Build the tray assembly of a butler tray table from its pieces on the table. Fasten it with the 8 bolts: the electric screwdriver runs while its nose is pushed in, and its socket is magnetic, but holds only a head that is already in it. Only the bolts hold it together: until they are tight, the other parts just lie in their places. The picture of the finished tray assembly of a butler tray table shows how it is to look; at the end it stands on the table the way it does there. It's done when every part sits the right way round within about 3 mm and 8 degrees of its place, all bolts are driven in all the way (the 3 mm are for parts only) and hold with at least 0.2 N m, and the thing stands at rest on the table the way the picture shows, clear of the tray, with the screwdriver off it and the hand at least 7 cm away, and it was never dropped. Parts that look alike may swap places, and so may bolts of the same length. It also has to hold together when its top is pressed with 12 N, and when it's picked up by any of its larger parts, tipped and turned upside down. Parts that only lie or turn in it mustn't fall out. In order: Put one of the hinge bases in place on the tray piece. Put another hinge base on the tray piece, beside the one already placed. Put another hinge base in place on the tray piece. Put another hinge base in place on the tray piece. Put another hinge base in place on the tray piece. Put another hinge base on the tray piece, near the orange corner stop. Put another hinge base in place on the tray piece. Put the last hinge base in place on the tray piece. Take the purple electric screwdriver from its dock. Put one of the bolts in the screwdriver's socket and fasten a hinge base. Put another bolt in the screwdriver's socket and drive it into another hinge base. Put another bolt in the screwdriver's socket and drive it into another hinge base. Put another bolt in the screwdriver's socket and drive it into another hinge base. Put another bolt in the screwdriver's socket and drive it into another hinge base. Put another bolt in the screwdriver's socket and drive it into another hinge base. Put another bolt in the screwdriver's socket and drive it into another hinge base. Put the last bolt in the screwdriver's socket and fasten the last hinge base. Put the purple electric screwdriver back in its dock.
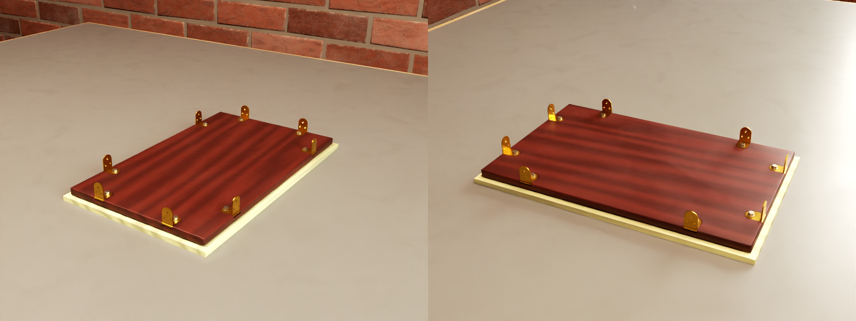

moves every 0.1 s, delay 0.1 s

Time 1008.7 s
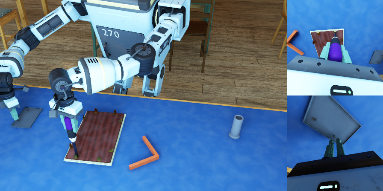C536 R347715497501600500568500426010e352646573 L431679439501600501409501542032e499624475

L500505500
hold
hold
hold
Le499513503
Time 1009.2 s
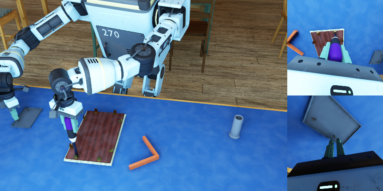C536 R347715497501600500568500426010e352647573 L431680439501600500409501542032e499624475

hold
hold
L501504500
hold
hold
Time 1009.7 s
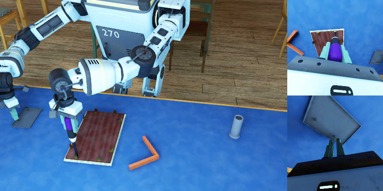C536 R347714497501600500568500426010e352647573 L431680439501600500409501542032e498627476

hold
L501505500
hold
hold
hold
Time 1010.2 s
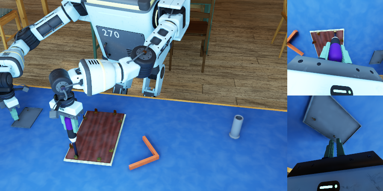C536 R347714497501600500568500426010e352647573 L431680439501600500409501542032e499627476

L500505500
hold
hold
L501505500
hold
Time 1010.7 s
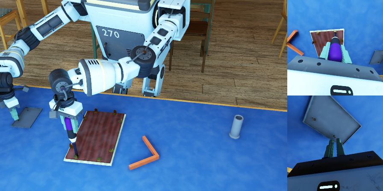C536 R347714497501600500568500426010e352647573 L431680439501600500409501542032e498627476

hold
hold
hold
hold
L500505500
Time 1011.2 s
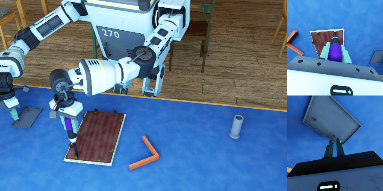C536 R347714497501600500568500426010e352647573 L431680439501600500409501542032e498627476

hold
L501505500
L501505500
hold
R502502501
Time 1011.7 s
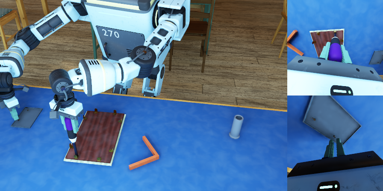C536 R347714497501600500568500426010e352647573 L431680439501600501409501542032e499627476

R504503503
R506506505
R507508506
R506509505
R504507504
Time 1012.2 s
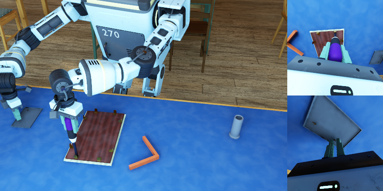C536 R349717499501600500568500427010e352648575 L431680439501600500409501542032e498627476

R503506502
R501504500
hold
hold
R500500500500500500490
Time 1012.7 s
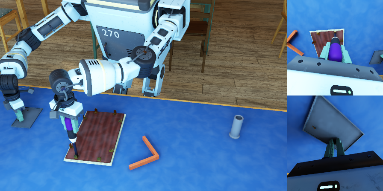C536 R351719500501600500568500426010e352649576 L431680439501600500409501542032e498627476

hold
hold
L500506500
hold
R503500499
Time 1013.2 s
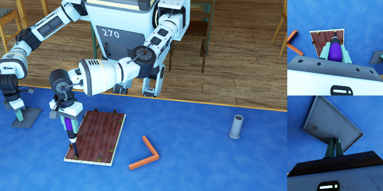C536 R351719500501600500568500426006e352649576 L431680439501600501409501542032e498627476

R506499498 L501505500
R509500498
R509501498500500500515
R506501499500500500504
hold
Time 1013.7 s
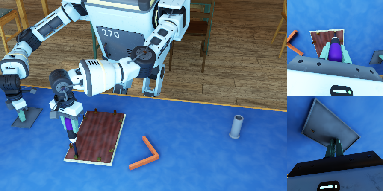C536 R354719500501600500568500426007e353649575 L431680439501600500409501542032e498627476

hold
hold
R500499499
R499498499
R498495497500496500500
R497493496500492500500
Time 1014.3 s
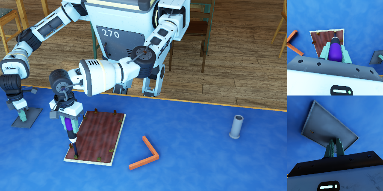C536 R354719500501600500568499426009e353649575 L431680439501600500409501542032e498627476

R496492494500488500500
R494493493500486500500
R494494493500487500500
R496496494500490500500
R498499496500494500500
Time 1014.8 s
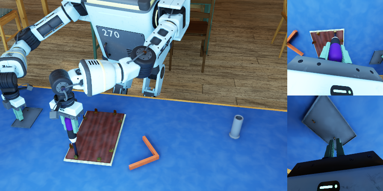C536 R352715497501600500581499442009e352647573 L431680439501600500409501542032e498627476

hold
hold
hold
R500500500
hold
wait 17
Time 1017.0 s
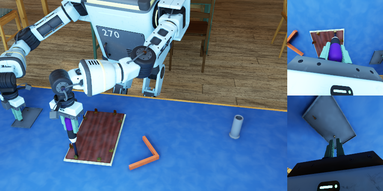C536 R351714496501600500584499446009e353647572 L431680439501600500409501542032e498627476

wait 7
R500501499500501500500
R500503499500504500500
R499506500500508500500
R499509500500510500500
R499510500501509500500
R499509501501507500500
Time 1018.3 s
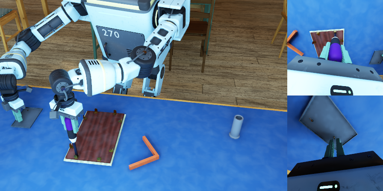C536 R351717496501600500577499437009e353648572 L431680439501600500409501542032e498627476

R498507501500505500500
R499505500
R500503500
hold
hold
hold
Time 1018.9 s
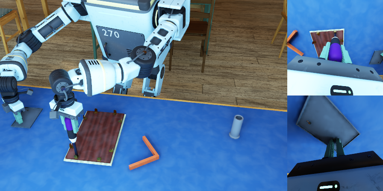C536 R351719496500600500574500433009e354649572 L431680439501600500409501542032e498627476

hold
hold
hold
R500500499
hold
hold
R500501499
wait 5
R500500499
hold
R499500498
R499501499
hold
hold
hold
